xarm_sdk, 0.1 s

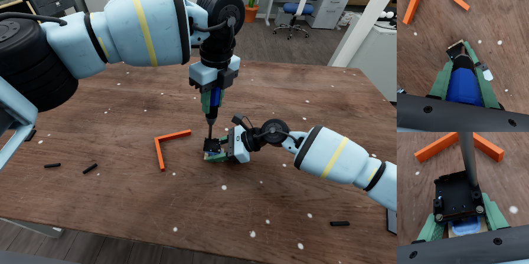R 557 15 776, 1 82 -57, 100 -1 0, 52. L 578 26 956, 0 0 -100, 73 -69 0, 33. Base. Head 8 48. Camera 208 11 1258, 66 9 -74, 14 -99 0
right.set_servo_cartesian([556.9, 15.1, 776.0, 180.0, -55.1, 89.5])
right.set_gripper_position(398)
left.set_servo_cartesian([577.8, 25.7, 955.7, -180.0, -0.4, 46.5])
left.set_gripper_position(253)
base.move(0.0, 0.0, 0.0)
head.move(7.9, 48.1)

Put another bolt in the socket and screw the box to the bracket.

right.set_servo_cartesian([556.9, 15.0, 776.1, 180.0, -55.2, 89.9])
right.set_gripper_position(321)
left.set_servo_cartesian([578.0, 25.7, 949.8, -180.0, -0.3, 46.1])
left.set_gripper_position(0)
base.move(0.1, 0.2, 0.0)
